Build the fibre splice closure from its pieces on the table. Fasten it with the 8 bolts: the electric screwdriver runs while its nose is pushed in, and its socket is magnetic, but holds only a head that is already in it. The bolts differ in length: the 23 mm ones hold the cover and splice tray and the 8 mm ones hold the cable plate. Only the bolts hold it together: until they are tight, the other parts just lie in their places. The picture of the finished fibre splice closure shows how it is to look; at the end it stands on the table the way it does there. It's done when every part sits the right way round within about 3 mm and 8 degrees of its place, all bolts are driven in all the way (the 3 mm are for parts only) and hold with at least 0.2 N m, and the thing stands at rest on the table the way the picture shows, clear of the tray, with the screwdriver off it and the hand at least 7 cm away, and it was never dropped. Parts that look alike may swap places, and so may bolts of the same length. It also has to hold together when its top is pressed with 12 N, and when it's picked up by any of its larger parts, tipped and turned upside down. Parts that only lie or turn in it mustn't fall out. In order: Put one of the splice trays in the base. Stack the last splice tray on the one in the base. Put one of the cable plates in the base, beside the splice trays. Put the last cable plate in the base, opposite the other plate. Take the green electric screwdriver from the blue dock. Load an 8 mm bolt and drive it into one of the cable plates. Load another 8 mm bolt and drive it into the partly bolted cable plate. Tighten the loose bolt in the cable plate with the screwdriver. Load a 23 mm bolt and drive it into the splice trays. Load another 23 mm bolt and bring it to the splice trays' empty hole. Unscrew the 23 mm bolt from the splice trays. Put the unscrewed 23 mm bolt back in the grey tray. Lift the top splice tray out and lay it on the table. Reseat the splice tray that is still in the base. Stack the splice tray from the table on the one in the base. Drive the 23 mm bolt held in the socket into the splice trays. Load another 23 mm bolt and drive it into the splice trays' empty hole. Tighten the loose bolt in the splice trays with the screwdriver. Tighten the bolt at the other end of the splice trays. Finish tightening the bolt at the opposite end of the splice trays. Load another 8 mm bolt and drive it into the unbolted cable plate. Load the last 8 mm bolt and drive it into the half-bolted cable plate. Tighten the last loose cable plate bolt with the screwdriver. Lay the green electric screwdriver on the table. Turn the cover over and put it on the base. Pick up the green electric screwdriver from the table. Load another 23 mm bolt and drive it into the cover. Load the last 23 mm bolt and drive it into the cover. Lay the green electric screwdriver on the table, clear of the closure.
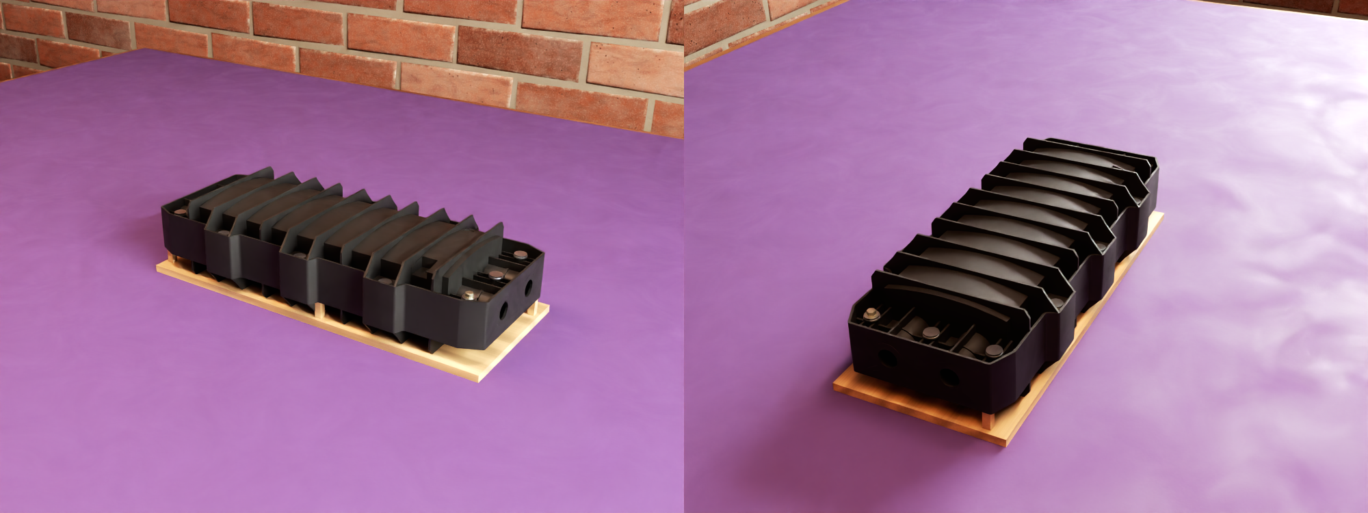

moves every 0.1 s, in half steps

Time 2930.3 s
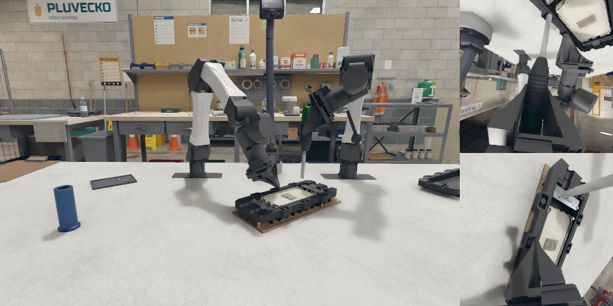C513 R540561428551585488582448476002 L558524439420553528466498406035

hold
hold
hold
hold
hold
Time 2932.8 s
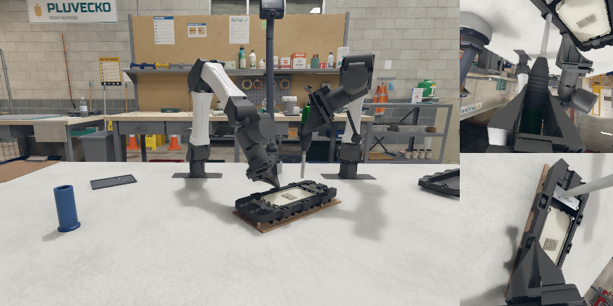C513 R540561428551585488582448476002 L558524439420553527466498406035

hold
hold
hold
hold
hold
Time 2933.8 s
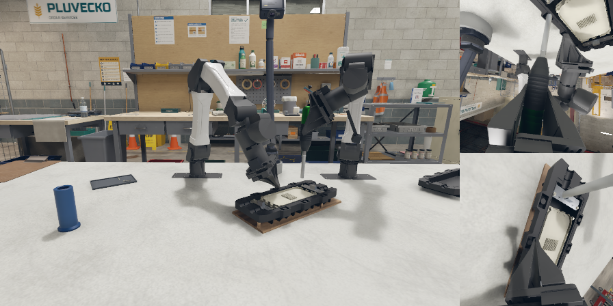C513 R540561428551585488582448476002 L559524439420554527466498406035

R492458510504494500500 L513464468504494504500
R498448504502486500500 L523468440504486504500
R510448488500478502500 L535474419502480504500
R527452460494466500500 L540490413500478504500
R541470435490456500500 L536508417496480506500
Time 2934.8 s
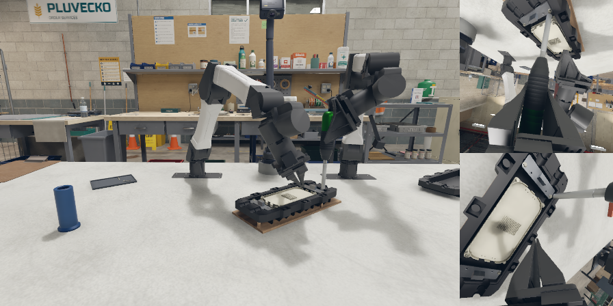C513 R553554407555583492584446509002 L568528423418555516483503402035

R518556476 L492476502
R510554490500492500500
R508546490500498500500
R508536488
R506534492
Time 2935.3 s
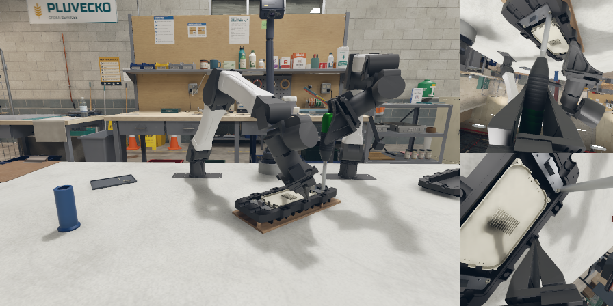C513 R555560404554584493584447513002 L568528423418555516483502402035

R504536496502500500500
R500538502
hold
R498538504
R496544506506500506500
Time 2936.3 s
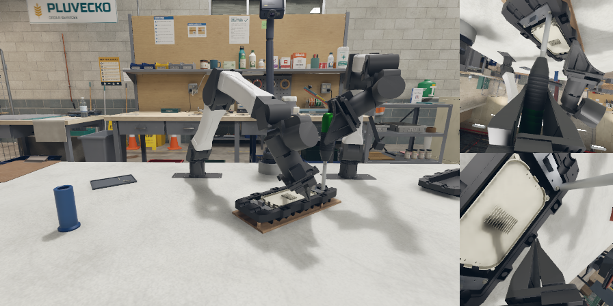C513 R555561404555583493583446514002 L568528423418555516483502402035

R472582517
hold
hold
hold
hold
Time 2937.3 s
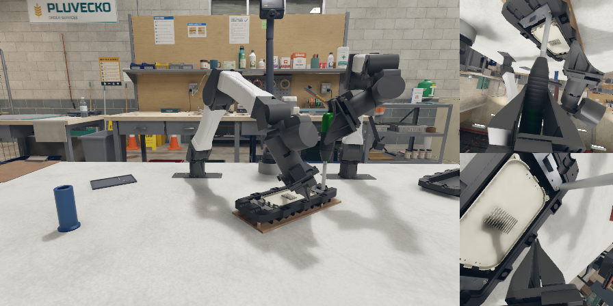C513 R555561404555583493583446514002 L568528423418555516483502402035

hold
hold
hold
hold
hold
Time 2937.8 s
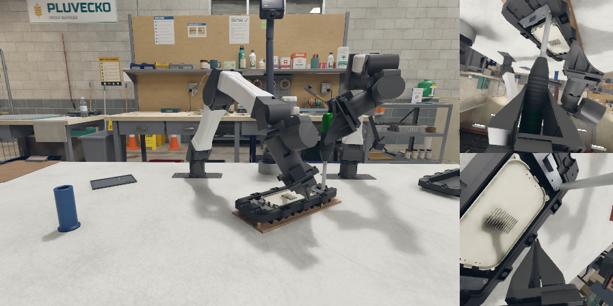C513 R555561404555583493583446514002 L568528423418555516483502402035

hold
hold
hold
hold
hold
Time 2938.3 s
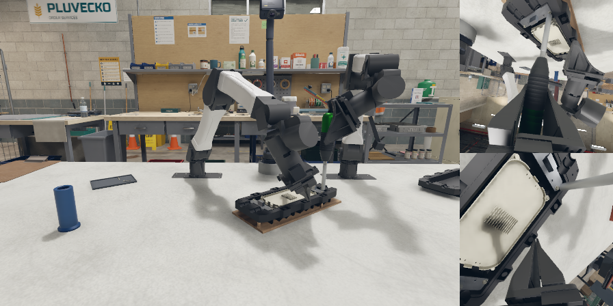C513 R555561404555583493583446514002 L568528423418555516483502402035

hold
hold
hold
hold
hold
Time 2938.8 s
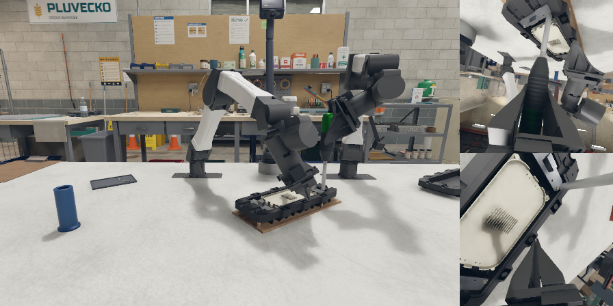C513 R555561404555583493583446514002 L568528423418555516483502402035

hold
hold
hold
hold
hold
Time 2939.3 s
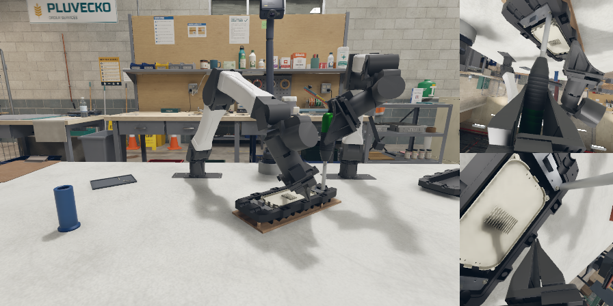C513 R555561404555583493583446514002 L568528423418555516483502402035

hold
hold
hold
hold
hold
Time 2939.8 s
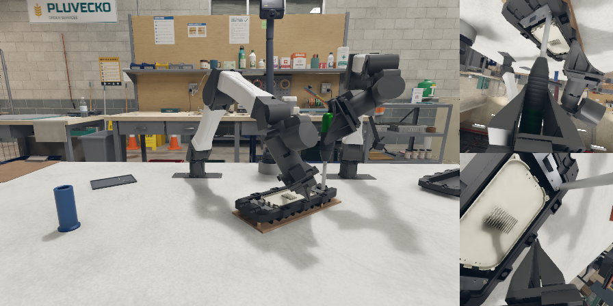C513 R555561404555583493583446514002 L568528423418555516483502402035

hold
hold
hold
hold
hold
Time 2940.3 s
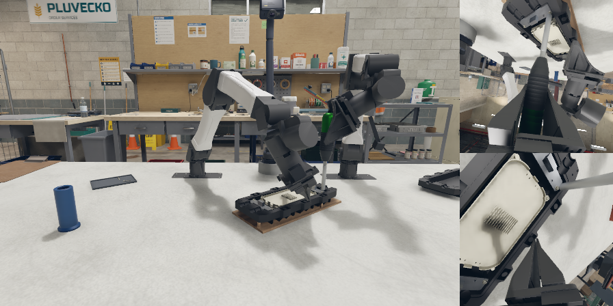C513 R555561404555583493583446514002 L568528423418555516483502402035

hold
hold
hold
hold
hold
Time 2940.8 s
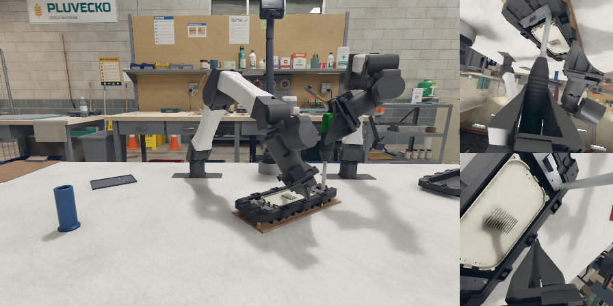C513 R555561404555583493583446514002 L568528423418555516483502402035

hold
hold
hold
hold
hold
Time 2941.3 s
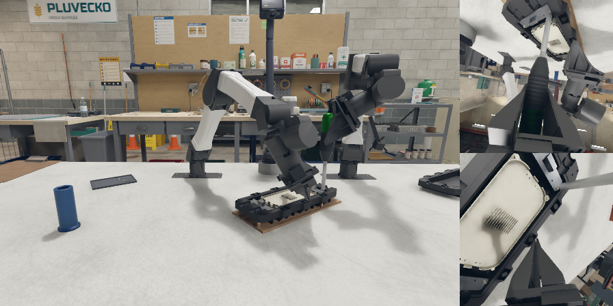C513 R555561404555583493583446514002 L568528423418555516483502402035

hold
hold
hold
hold
hold
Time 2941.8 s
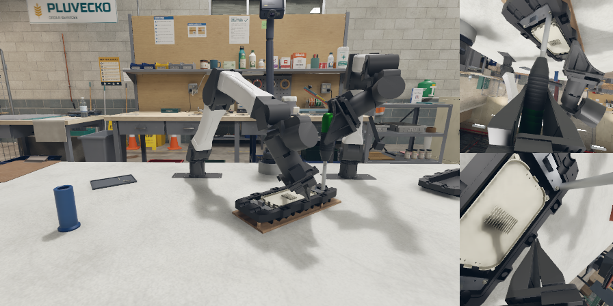C513 R555561404555583493583446514002 L568528423418555516483502402035

hold
hold
hold
hold
hold
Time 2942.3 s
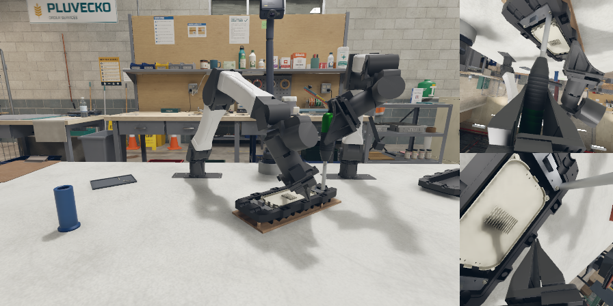C513 R555561404555583493583446514002 L568528423418555516483502402035

hold
hold
hold
hold
hold
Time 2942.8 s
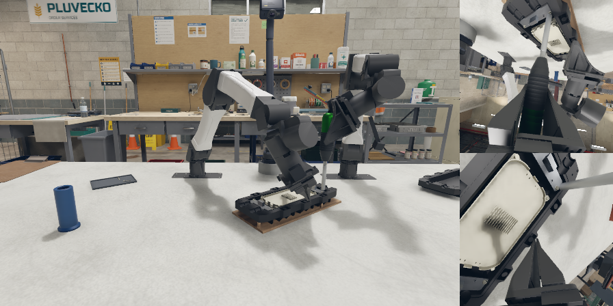C513 R555561404555583493583446514002 L568528423418555516483502402035

hold
hold
L488470500490502514500
L480464502492506520500
L478462502
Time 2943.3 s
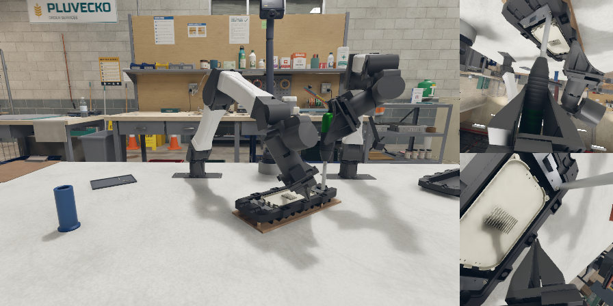C513 R555561404555583493583446514002 L568528423418555516483502402035

L482468498490506518500
L484470496490504514500
L486472496
hold
hold
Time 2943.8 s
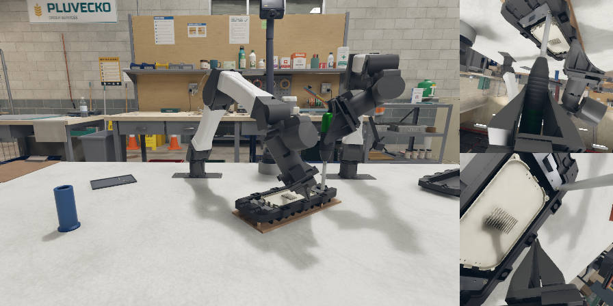C513 R555561404555583493583446514002 L568528423418555516482501402035

hold
hold
hold
hold
hold
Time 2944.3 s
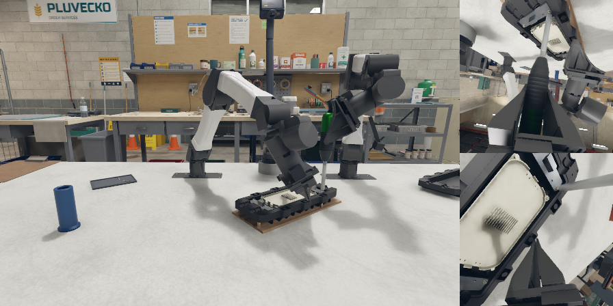C513 R555561404555583493583446514002 L568528423418555516482501402035

hold
hold
hold
hold
hold
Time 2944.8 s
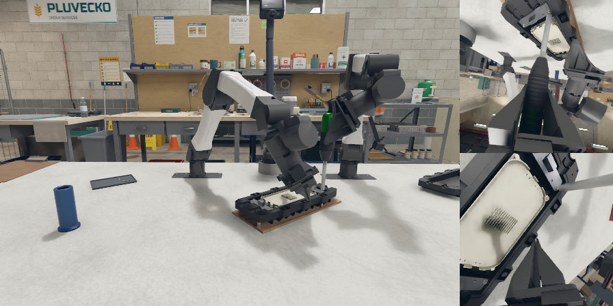C513 R555561404555583493583446514002 L568528423418555516482501402035

hold
hold
hold
hold
hold
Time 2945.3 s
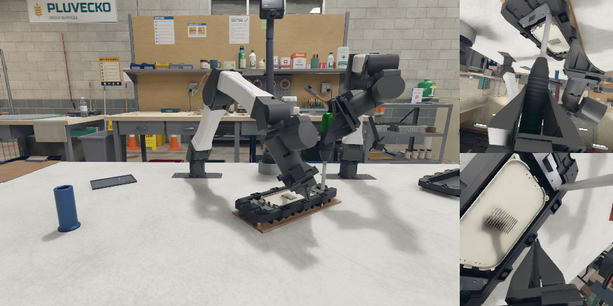C513 R555561404555583493583446514002 L568528423418555516482501402035

hold
hold
hold
hold
hold
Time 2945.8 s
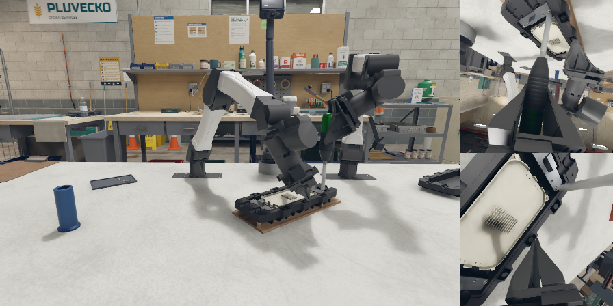C513 R555561404555583493583446514002 L568528423418555516482501402035

hold
hold
hold
hold
hold
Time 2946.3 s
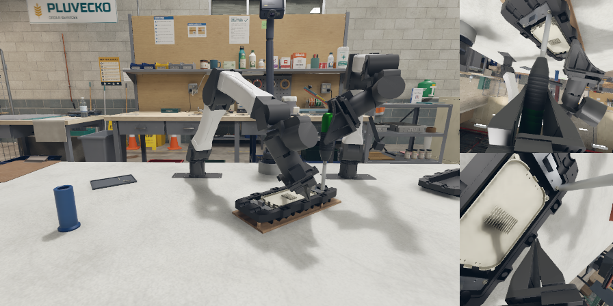C513 R555561404555583493583446514002 L568528423418555516482501402035

hold
hold
hold
hold
hold
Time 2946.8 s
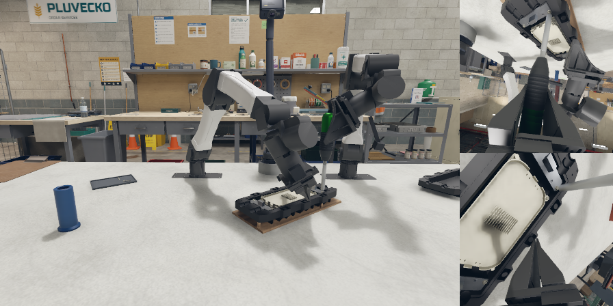C513 R555561404555583493583446514002 L568528423418555516482501402035

hold
hold
hold
hold
L486474496
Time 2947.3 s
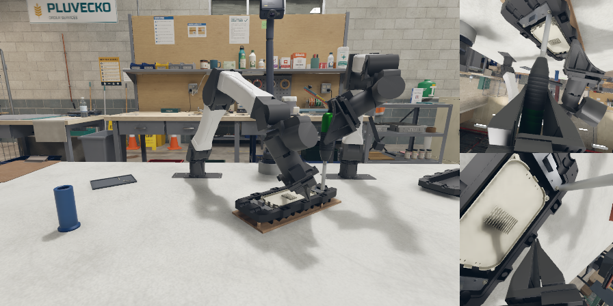C513 R555561404555583493583446514002 L568528423418555516482501402035

L486480494498502512500
L484490492502502510500
L484494492504502510500
L484498492
L486498494504502508500
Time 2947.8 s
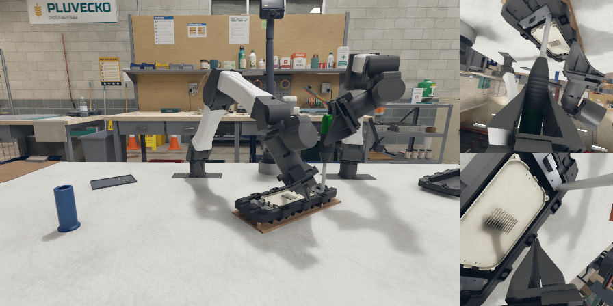C513 R555561404555583493583446514002 L568529423418555517482504402035

L488496496504500506500
L490496496
hold
hold
hold
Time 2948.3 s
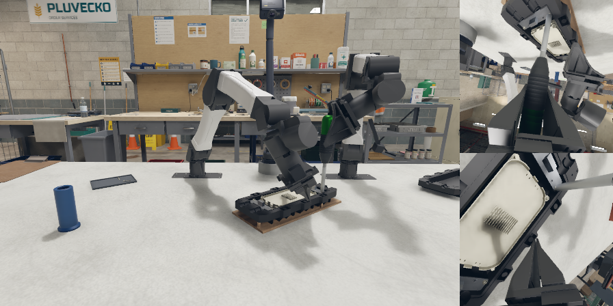C513 R555561404555583493583446514002 L568529423418555517482504402035

L490496496
hold
hold
hold
hold
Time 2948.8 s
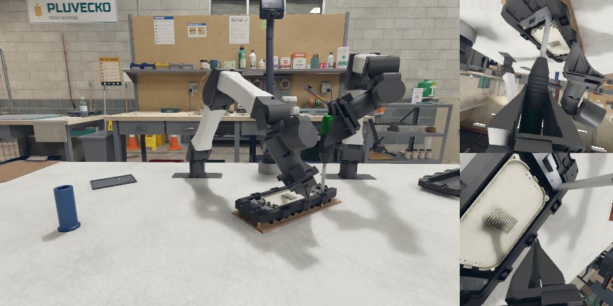C513 R555561404555583493583446514002 L568529423418555517482504402035

hold
hold
hold
hold
hold
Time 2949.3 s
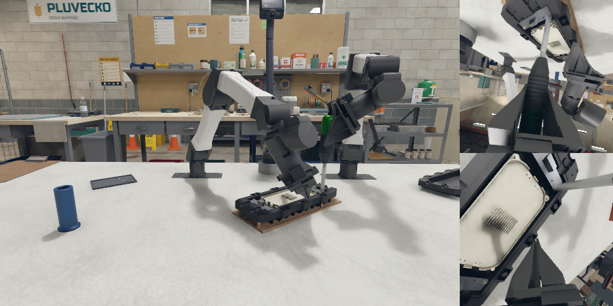C513 R555561404555583493583446514002 L568529423418555517482504402035

hold
hold
hold
hold
hold
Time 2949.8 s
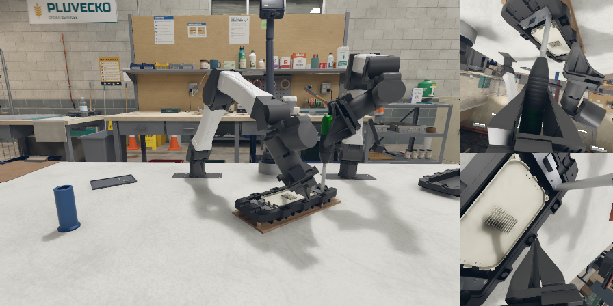C513 R555561404555583493583446514002 L568529423418555517482504402035

hold
hold
hold
hold
hold
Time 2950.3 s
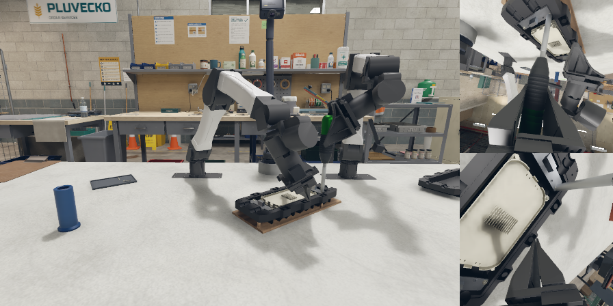C513 R555561404555583493583446513002 L568529423418555517482504402035

hold
hold
hold
hold
hold
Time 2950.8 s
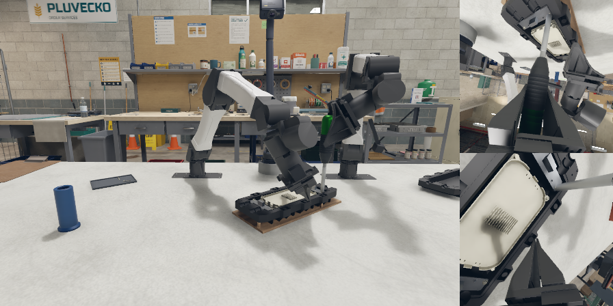C513 R555561404555583493583446513002 L568529423418555517482504402035

hold
hold
hold
hold
hold
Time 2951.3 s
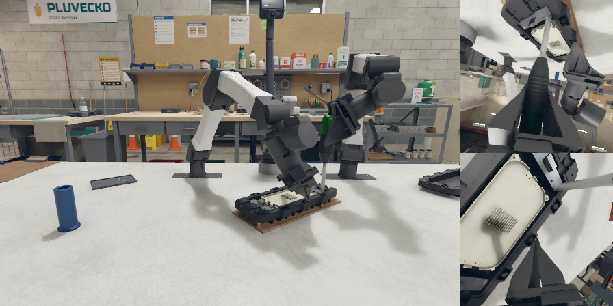C513 R555561404555583493583446513002 L568529423418555517482504402035

hold
hold
hold
hold
hold
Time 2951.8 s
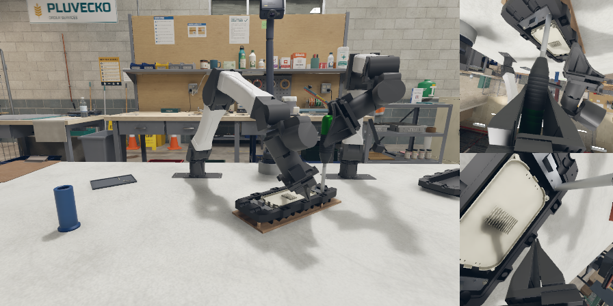C513 R555561404555583493583446513002 L568529423418555517482504402035

hold
hold
hold
hold
hold
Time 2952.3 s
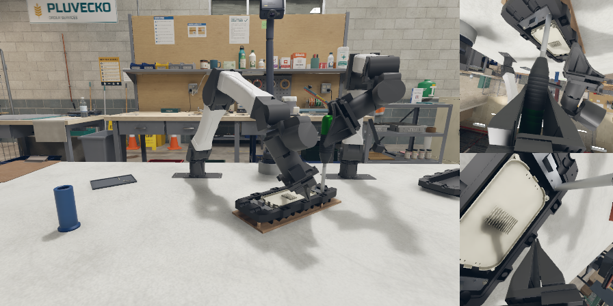C513 R555561404555583493583446513002 L568529423418555517482504402035

hold
L492500496502500504500
L496508496504500500500
L498516490502502498500
L498522480496502496500
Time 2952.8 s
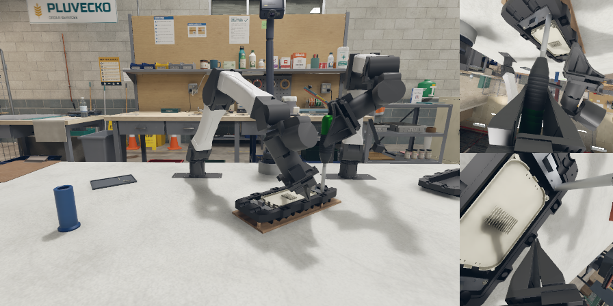C513 R555561404555583493583446513002 L568529423418555517482504402035

L499528472492504496500
L501530466488504496500
L503534464486504494500
L503534464
hold
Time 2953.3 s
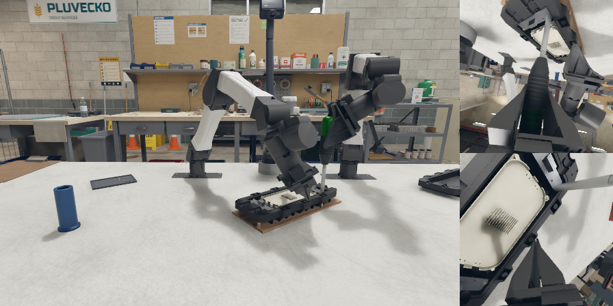C513 R555561404555583493583446513002 L568531422419555518482505402035

hold
hold
L503530466
L503532468486504494500
L504534474490504492500
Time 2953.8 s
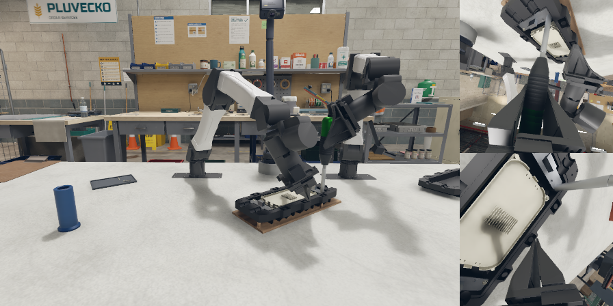C513 R555561404555583493583446513002 L568531422419555518482505402035

L508536482496502490500
L512540492504502488500
L514542498508500486500
hold
L512540498508500486500
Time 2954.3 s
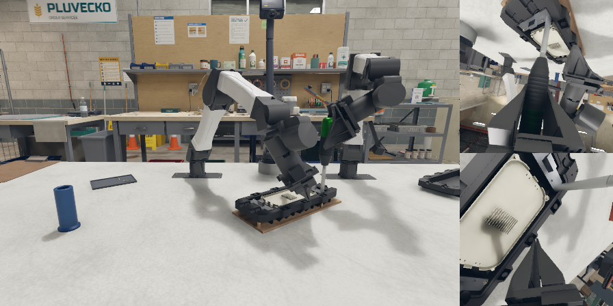C513 R555561404555583493583446513002 L568531422419555518482505402035

hold
hold
L514540498
L514540498
hold
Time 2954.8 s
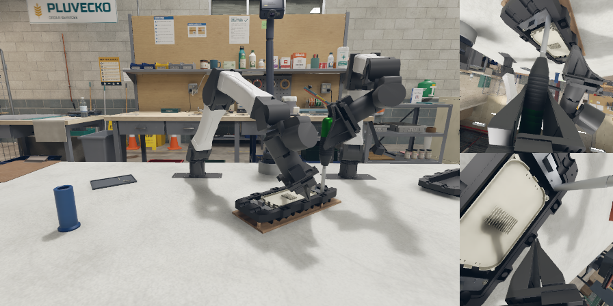C513 R555561404555583493583446513002 L568531422419555518482506402035

hold
hold
L514542498
hold
hold
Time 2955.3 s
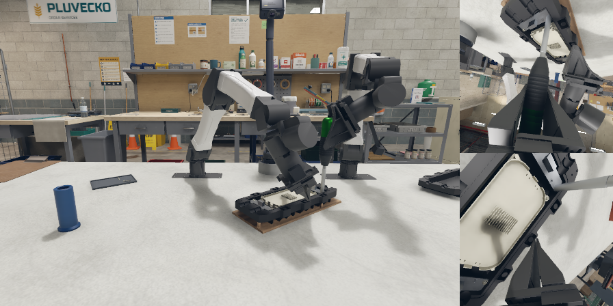C513 R555561404555583493583446513002 L568531422419555518482506402035

hold
hold
hold
hold
hold
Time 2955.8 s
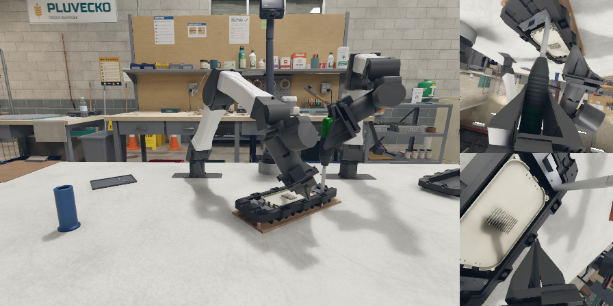C513 R555561404555583493583446513002 L568531422419555518482506402035

hold
hold
hold
hold
hold
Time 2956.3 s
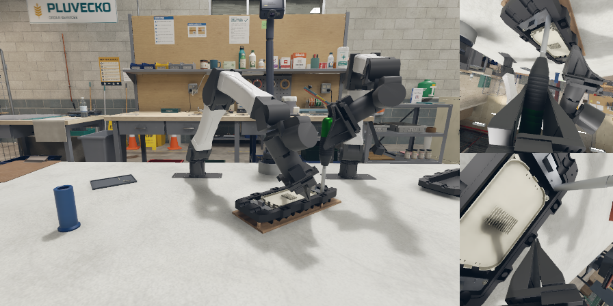C513 R555561404555583493583446513002 L568531422419555518482506402035

hold
hold
hold
hold
hold
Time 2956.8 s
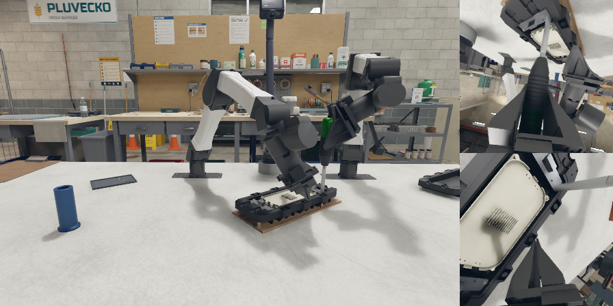C513 R555561404555583493583446513002 L568531422419555518482506402035

hold
hold
hold
hold
hold
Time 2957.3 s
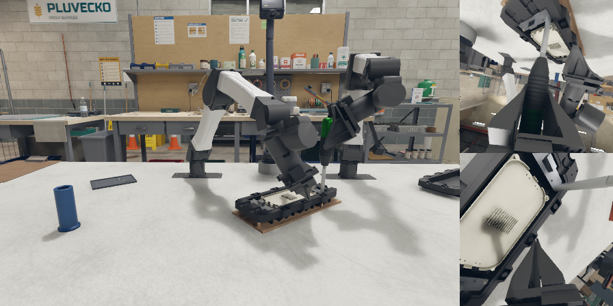C513 R555561404555583493583446513002 L568531422419555518482506402035

hold
hold
hold
hold
hold
